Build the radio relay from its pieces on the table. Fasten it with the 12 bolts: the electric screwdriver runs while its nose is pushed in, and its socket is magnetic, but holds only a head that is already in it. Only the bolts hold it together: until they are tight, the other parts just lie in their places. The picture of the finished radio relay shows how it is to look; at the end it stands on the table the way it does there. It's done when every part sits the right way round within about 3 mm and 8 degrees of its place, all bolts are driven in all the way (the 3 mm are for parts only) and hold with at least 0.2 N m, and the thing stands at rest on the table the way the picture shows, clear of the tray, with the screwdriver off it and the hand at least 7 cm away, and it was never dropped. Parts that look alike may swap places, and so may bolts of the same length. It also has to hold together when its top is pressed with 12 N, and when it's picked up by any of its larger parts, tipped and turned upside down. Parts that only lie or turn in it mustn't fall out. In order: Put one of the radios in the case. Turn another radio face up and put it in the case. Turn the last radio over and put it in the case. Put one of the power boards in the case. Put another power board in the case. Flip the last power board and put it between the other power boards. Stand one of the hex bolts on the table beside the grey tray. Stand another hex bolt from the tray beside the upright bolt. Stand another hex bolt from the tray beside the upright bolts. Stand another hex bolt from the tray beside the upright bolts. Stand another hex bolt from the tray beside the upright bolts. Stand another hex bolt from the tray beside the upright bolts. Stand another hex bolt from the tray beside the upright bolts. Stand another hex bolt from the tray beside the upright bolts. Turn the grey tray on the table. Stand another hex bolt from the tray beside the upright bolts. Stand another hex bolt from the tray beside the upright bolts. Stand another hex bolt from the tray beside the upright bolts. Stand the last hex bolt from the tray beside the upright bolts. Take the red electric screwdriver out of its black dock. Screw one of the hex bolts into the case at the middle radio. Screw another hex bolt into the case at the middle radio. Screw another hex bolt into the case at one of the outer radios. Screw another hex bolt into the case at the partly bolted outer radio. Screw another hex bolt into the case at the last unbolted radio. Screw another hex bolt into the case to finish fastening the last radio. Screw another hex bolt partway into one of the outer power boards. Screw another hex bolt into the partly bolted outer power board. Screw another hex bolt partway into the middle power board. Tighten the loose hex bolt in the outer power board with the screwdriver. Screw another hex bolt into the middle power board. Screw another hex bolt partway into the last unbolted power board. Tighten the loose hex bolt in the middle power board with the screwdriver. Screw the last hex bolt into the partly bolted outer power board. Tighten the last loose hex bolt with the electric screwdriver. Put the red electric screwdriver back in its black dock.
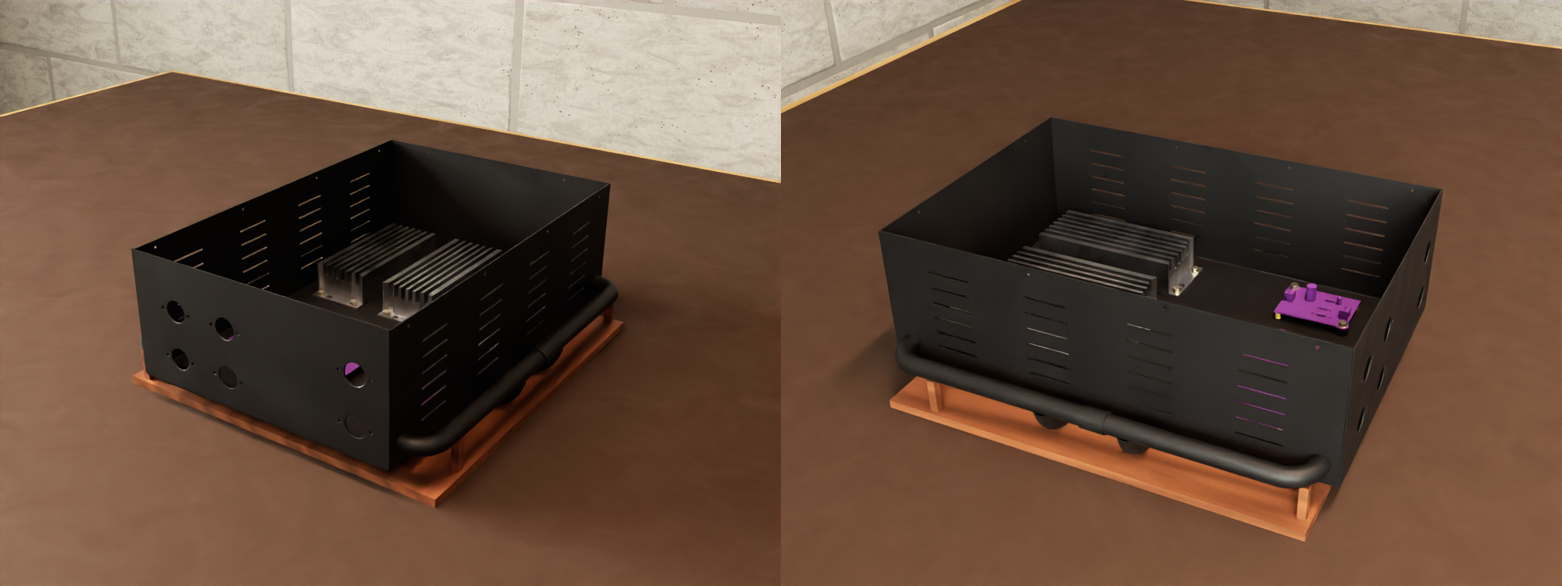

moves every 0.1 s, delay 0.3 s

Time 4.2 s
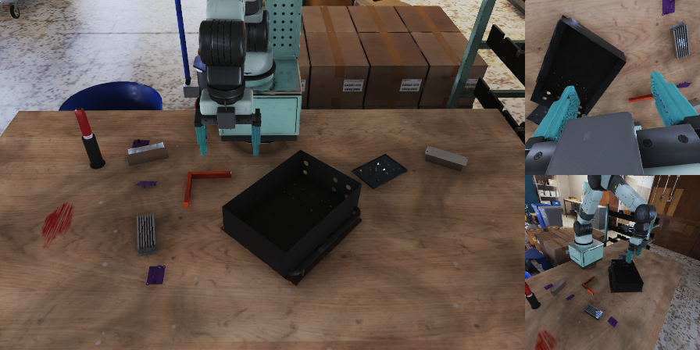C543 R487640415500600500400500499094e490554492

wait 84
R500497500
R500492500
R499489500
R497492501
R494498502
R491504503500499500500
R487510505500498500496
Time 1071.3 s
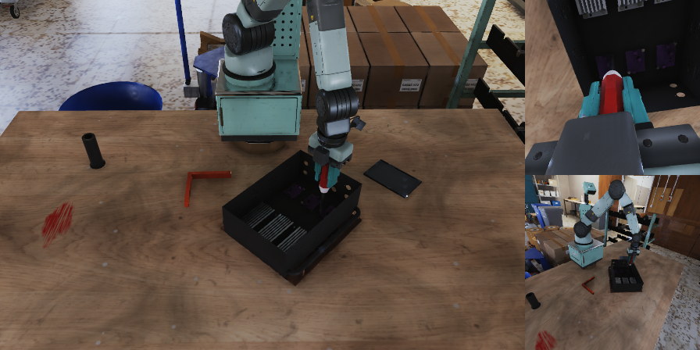C543 R543688444500600501426499568027e526564489

hold
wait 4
R500499500
R500498500
R500496500
R500495499
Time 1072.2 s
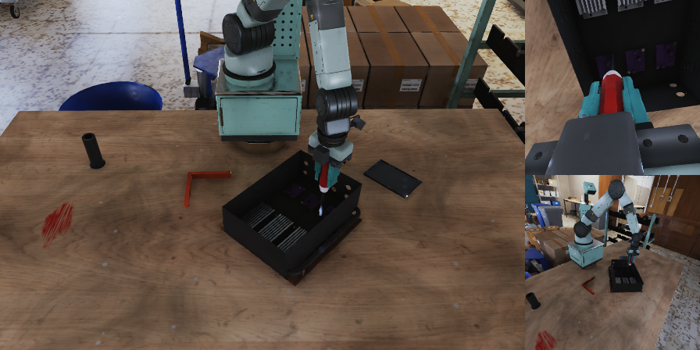C543 R543687444500600501426499568027e526563489

R501495499
R501497500
R500498501
hold
R500499500
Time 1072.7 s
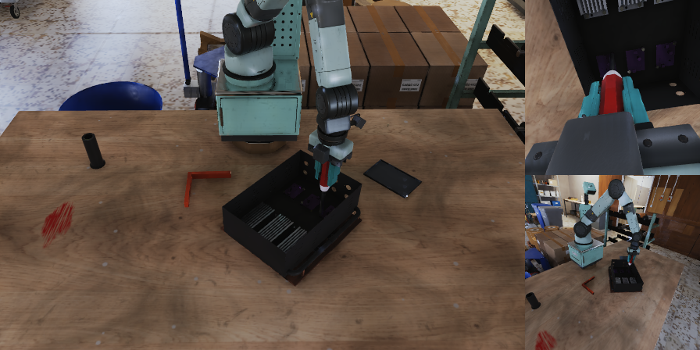C543 R543686444500600501426500568027e525563490

hold
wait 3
R499496500
R499490500
R497487502
R495488505
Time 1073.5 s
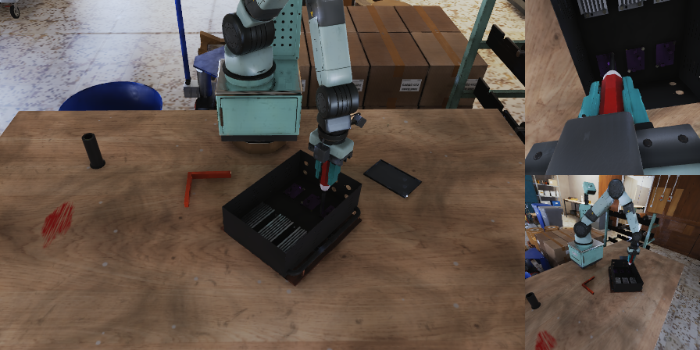C543 R543686444500600501426499568027e525562490

R491491508
R487493511
R483495515
R481496517
R482497516
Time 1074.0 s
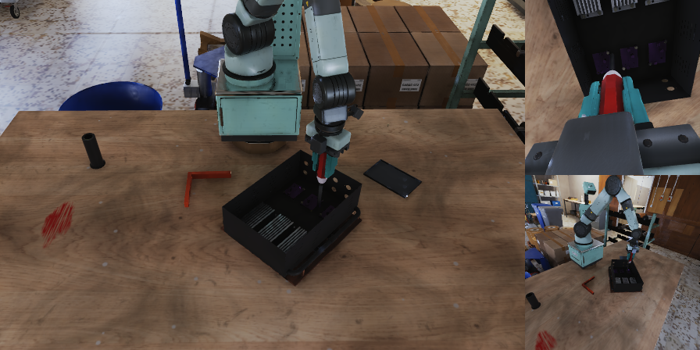C543 R541680446500600501426500568027e523559494

R487499515499500501500
R490504512
R494507507
R496510503
R499512502
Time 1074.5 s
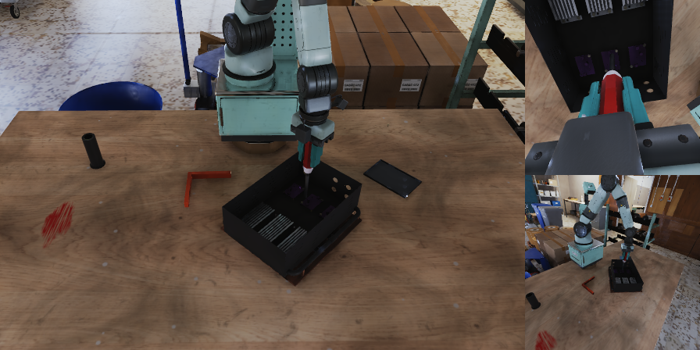C543 R532680454500600500426500568027e518554498

R499511501
hold
hold
hold
hold
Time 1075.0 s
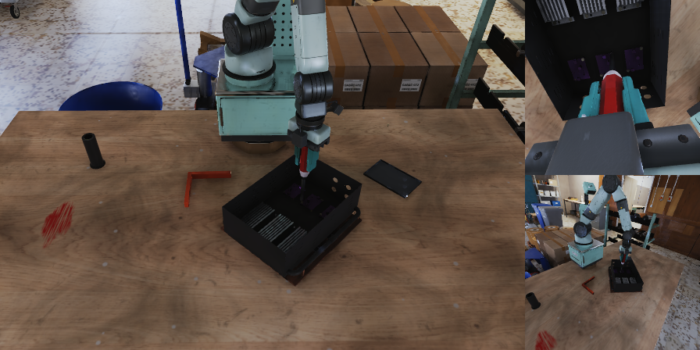C543 R531685456499600500427500568027e519556496

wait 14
R501500500
R501503499
R501504499
hold
hold
hold
hold
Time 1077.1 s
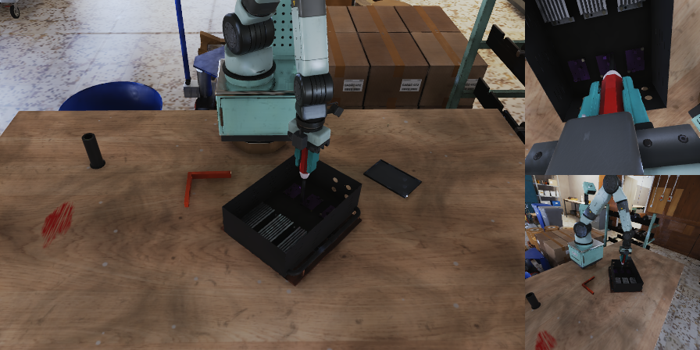C543 R531686455499600500426500568027e519557495

hold
hold
hold
R500500500
R500502500
R500503500
R500504500
R500504501
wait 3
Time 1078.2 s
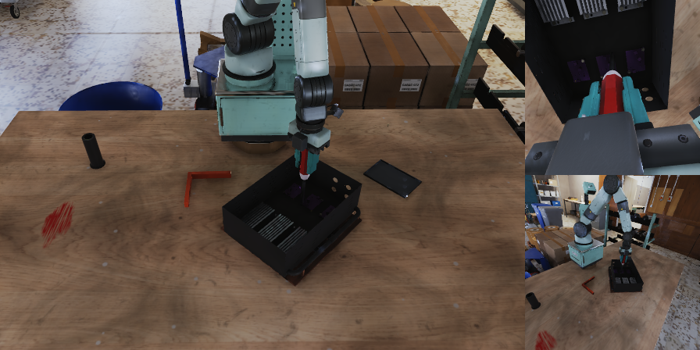C543 R531687455499600500426500568027e520557494

R500502500
R500503500
hold
hold
hold
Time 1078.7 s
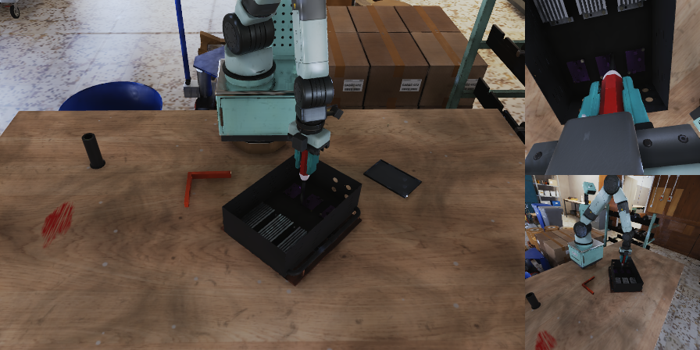C543 R531687456499600500426500568027e520558494

R500503500
hold
hold
hold
R500503500
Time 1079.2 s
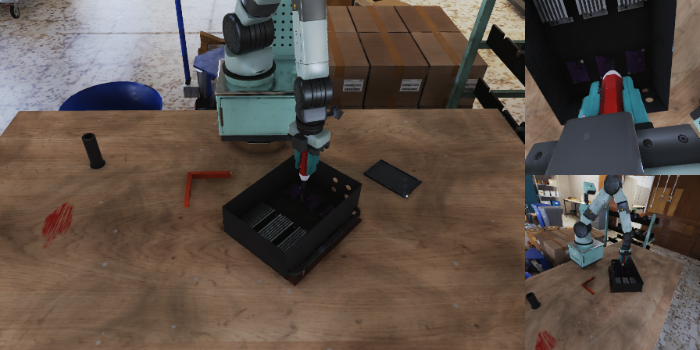C543 R531688456499600500426499568027e520558494

hold
R500503500
hold
R500503500
hold
